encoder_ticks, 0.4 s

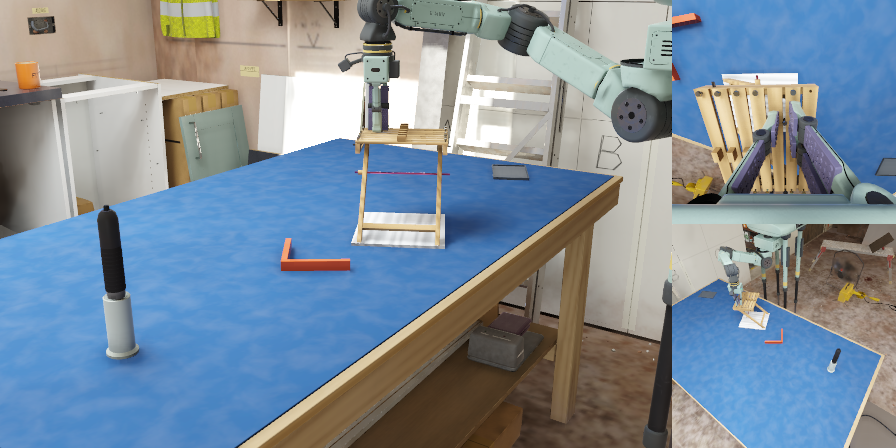R joints 24 113 -86 82 -67 97 34, 746 190 224, -1 0 -100, 45 -90 0, 12. Torso joints 608. Base. Camera -122 1554 529, 56 -77 -32, -81 -58 -1
2320,3336,1074,2976,1283,3156,2431,12,608,0,0,2048

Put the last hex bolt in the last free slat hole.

2320,3331,1091,2971,1276,3174,2307,12,608,0,0,2048
